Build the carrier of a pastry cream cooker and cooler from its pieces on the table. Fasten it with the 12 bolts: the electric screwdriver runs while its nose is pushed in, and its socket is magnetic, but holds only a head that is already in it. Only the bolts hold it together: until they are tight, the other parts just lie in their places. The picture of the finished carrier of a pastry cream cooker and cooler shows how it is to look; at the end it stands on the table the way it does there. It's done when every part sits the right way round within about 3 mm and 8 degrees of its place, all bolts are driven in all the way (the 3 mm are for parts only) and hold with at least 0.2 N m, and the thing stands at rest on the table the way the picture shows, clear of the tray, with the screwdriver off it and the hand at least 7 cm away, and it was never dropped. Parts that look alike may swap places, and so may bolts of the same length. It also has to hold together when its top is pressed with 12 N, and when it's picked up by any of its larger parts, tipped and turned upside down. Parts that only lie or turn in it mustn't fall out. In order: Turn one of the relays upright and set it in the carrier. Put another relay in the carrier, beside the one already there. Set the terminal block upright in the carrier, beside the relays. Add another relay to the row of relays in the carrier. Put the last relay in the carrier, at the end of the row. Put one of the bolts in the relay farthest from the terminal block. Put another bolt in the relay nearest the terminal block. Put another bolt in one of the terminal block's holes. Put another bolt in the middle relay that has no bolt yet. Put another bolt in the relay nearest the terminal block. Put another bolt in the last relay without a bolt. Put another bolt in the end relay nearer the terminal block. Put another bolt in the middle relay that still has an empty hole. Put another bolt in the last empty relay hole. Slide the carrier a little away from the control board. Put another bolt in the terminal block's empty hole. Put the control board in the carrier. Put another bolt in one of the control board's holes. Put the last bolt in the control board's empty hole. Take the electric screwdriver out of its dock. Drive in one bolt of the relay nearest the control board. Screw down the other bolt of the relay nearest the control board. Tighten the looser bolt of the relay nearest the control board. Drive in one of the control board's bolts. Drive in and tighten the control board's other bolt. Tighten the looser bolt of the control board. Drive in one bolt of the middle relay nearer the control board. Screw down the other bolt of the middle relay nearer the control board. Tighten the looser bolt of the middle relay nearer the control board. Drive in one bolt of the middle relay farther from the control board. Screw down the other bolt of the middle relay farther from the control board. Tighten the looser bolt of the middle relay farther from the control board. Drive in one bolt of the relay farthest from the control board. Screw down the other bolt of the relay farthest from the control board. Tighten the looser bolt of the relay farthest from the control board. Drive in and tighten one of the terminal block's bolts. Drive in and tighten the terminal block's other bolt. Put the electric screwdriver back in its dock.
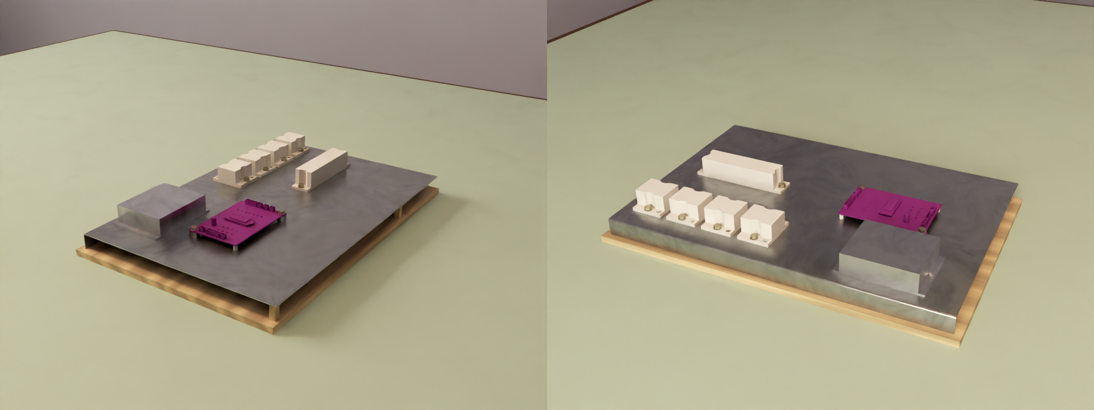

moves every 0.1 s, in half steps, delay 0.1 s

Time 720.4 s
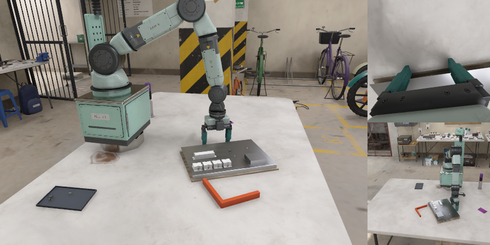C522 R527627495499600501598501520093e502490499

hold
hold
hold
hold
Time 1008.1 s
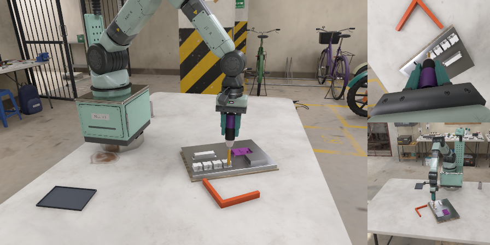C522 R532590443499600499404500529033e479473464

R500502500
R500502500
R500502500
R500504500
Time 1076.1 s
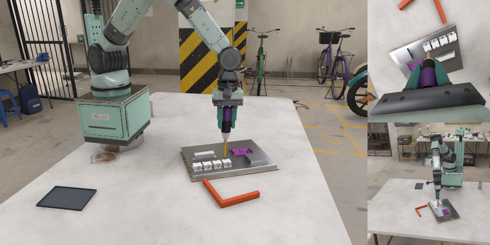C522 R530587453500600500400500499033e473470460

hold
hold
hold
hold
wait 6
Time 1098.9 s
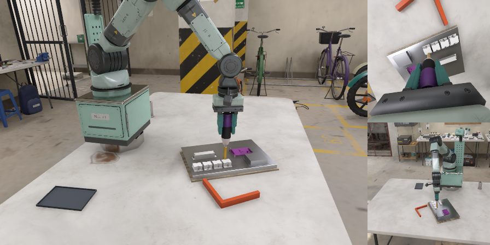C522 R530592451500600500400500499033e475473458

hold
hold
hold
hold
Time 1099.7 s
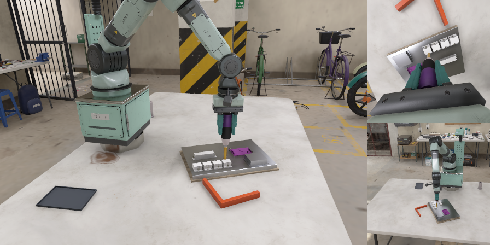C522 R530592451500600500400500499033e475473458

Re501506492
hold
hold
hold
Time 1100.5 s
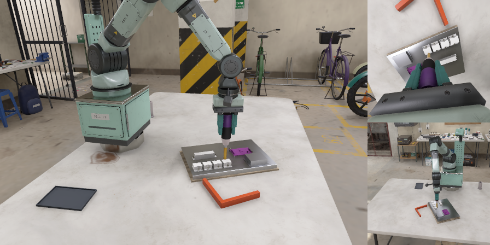C522 R530592451499600500400499499033e475474457

hold
hold
hold
hold
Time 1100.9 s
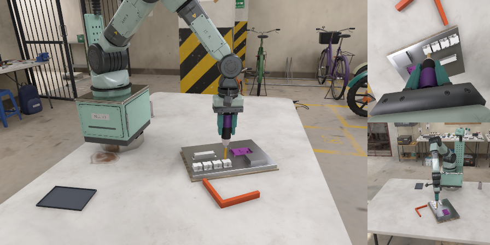C522 R530592451499600500400499499033e475474457

hold
hold
hold
hold
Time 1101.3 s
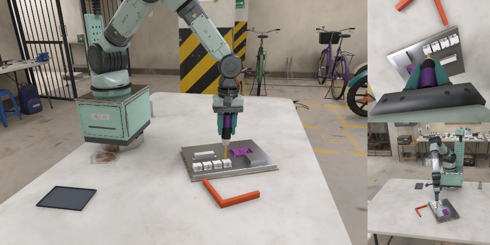C522 R530592451499600500400499499033e475474457

hold
hold
hold
hold
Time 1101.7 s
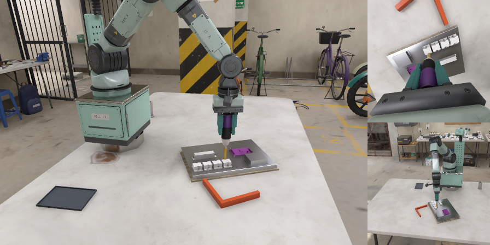C522 R530592451499600500400499499033e475474457

hold
hold
hold
hold
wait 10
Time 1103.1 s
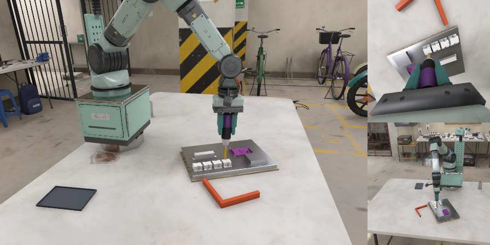C522 R530592451499600500400499499033e475474457

hold
hold
hold
hold
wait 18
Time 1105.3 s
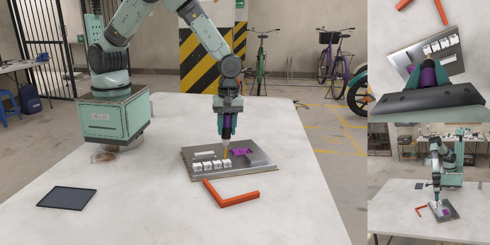C522 R530592451499600500400499499033e475474457

hold
hold
hold
hold
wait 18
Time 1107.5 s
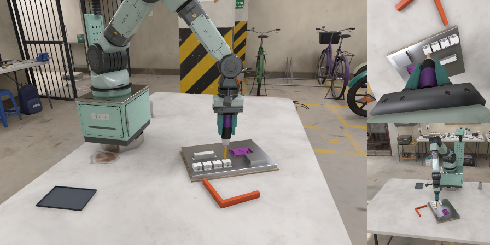C522 R530592451499600500400499499033e475474457

hold
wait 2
R500500500
R500494500
R500486500
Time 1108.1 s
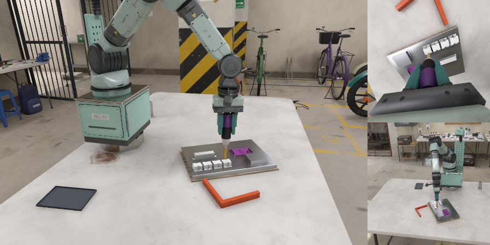C522 R530592451500600500400500499033e475474457

R500478500
R500476500
R499482502
R500488504
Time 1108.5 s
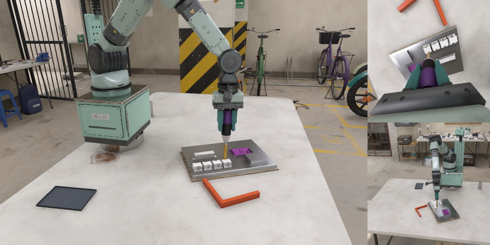C522 R530589451500600500400500499033e473472457

R502492507
R500496511
R501498509
hold
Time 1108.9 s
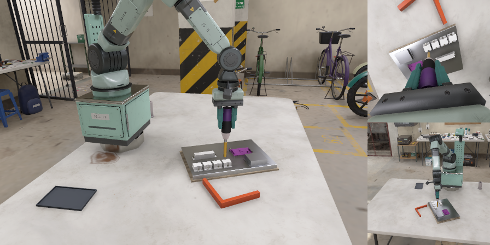C522 R530587453500600500400500499033e473471458

hold
hold
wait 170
R500498500500498500500
R500498496500494500500
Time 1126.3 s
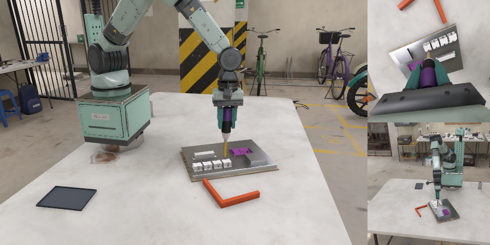C522 R530587453500600500400500499033e473471459

R501498492500490500500
R503498488500486500500
R502498484500480500500
R502498479500476500500
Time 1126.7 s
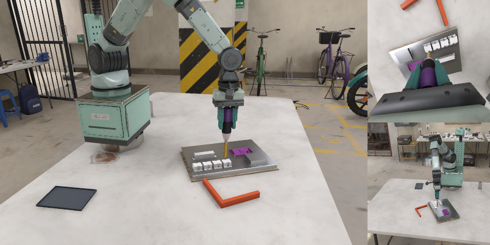C522 R530587451500600500400500492033e472471457

R502498477500476500500
R505498483500478500500
R501500486500482500500
R502498490500488500500
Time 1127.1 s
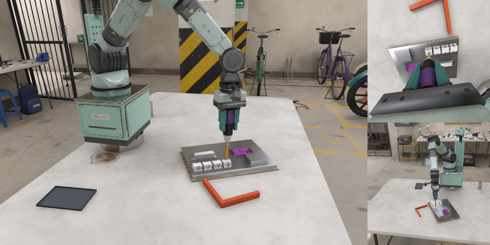C522 R531587447500600500403500475033e471473453

R501498492500492500500
hold
R501498498500498500500
R500498500
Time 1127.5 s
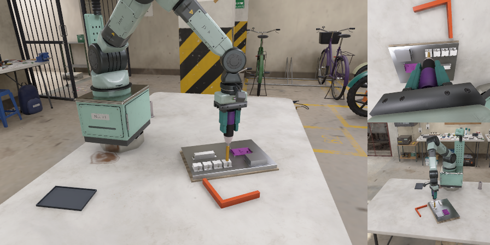C522 R531587445500600500405500469033e471474452

hold
hold
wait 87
R501500498
R504502491
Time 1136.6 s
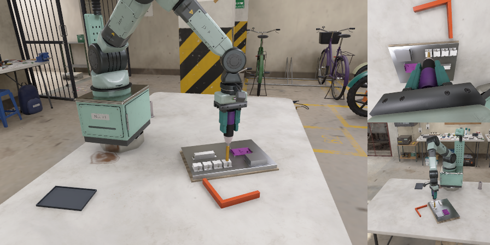C522 R531587445500600500405500468033e471474452

R505504483
R503504486
R501504496
R500504500
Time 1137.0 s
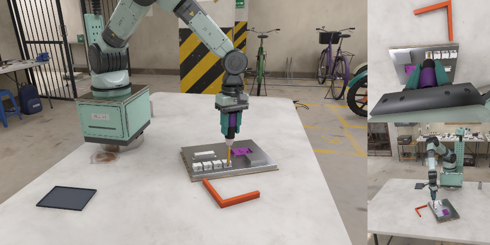C522 R532589443500600500405500468033e471476450

R500506500
R501504503
R501502503
R501502503
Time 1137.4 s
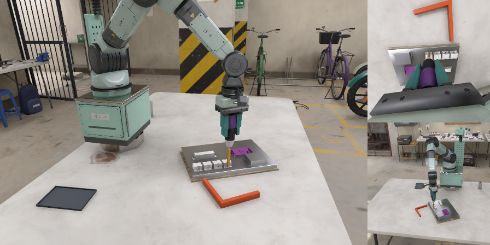C522 R532590443500600500405500468033e472476450

R500502500
R500502500
R500502500
R500502500
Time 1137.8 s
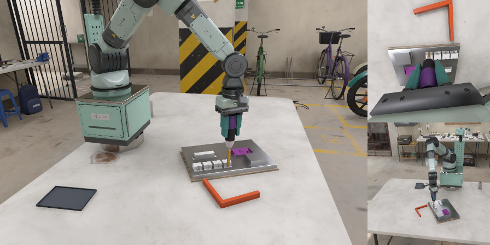C522 R532591443500600500405500468033e472477450

R500502500
hold
R499500502
hold
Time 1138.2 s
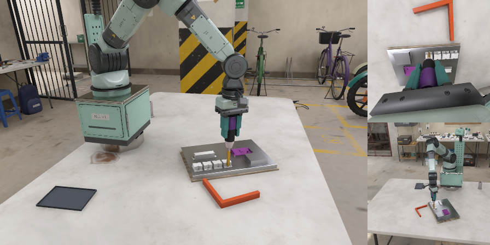C522 R532591443499600500405499468033e472477450

hold
hold
hold
hold
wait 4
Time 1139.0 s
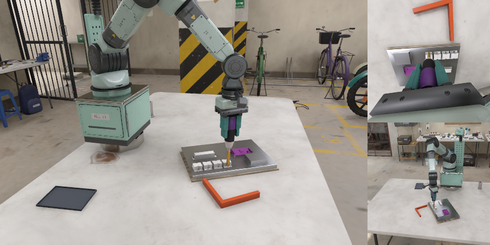C522 R532591443499600500405499468033e472477450

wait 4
R500500500
R500502500
R500504500
R500506500
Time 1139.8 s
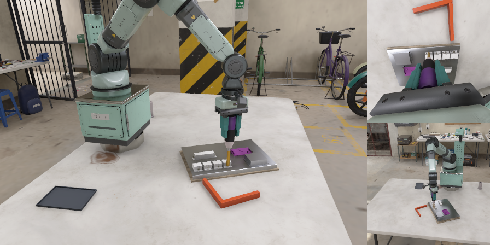C522 R532591443499600500405499468033e472477450

R500508500
R500508500
R500508500
hold
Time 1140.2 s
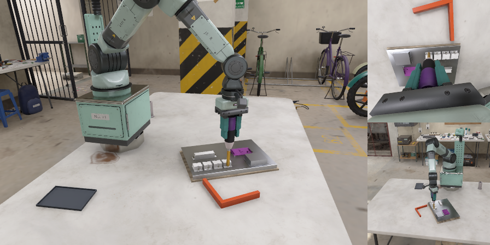C522 R532592443499600500405499468033e473477450

R500508500
hold
hold
hold
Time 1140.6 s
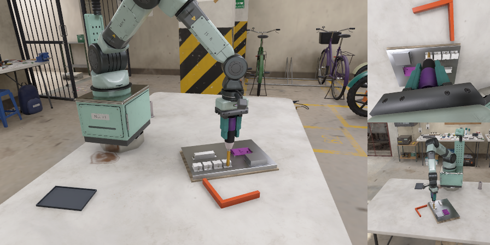C522 R532592443499600500405499468033e473478450

R500508500
hold
hold
hold
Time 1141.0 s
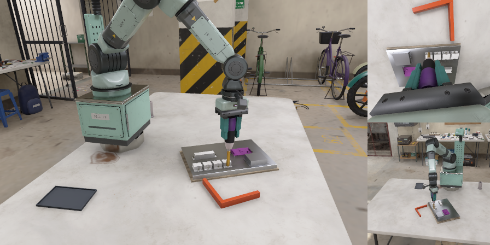C522 R532592443499600500405499468033e473478450

R500508500
hold
hold
R500508500
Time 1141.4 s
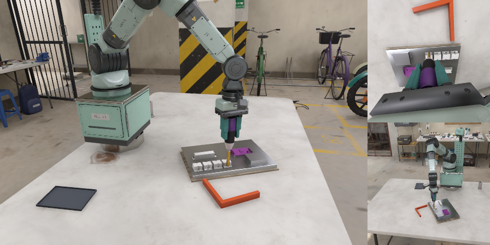C522 R532592443499600500405499468033e473478450

hold
hold
R500508500
hold
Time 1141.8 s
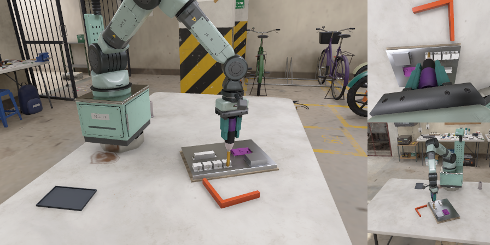C522 R532593443499600500405499468033e473478450

hold
R498508499
hold
R500508500
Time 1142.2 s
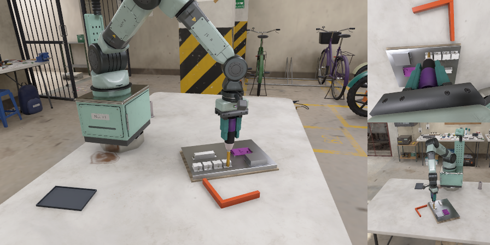C522 R532593443499600500405499468033e473478450

R500508500
R500510500
hold
hold
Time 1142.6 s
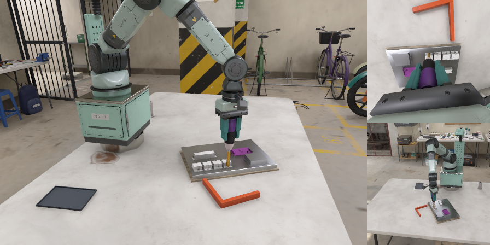C522 R532593443499600500405499468033e473478450

hold
hold
hold
hold
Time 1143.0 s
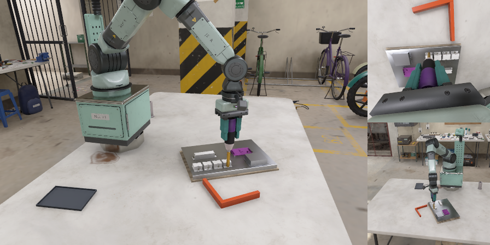C522 R532593443499600500405499468033e473478450

hold
hold
hold
hold
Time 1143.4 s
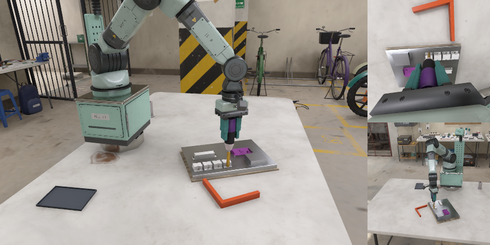C522 R532593443499600500405499468033e473478450

hold
hold
hold
hold
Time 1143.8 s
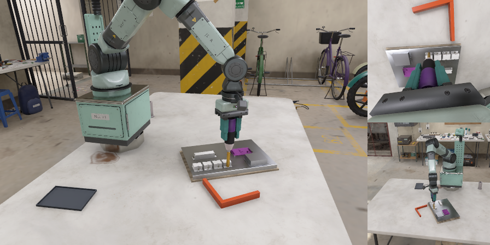C522 R532593443499600500405499468033e473478450

hold
hold
hold
hold
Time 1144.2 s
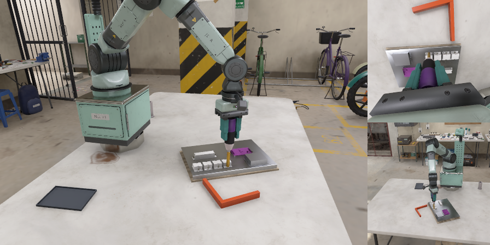C522 R532593443499600500405499468033e473478450

hold
hold
hold
hold
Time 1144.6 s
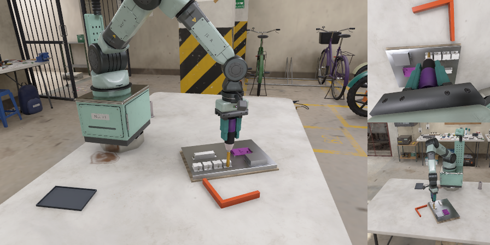C522 R532593443499600500405499468033e473478450

hold
hold
hold
hold
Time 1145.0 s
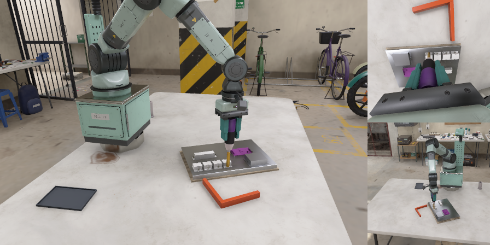C522 R532593443499600500405499468033e473478450

hold
hold
hold
hold
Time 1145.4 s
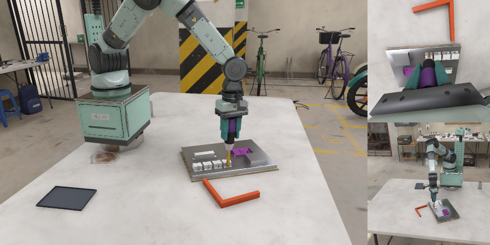C522 R532593443499600500405499468033e473478450

hold
hold
hold
hold
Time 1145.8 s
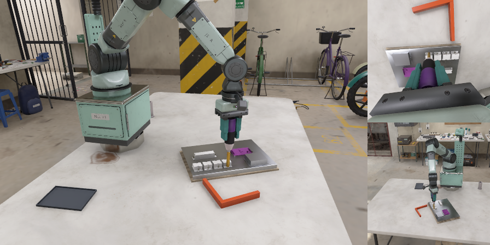C522 R532593443499600500405499468033e473478450

hold
hold
hold
hold
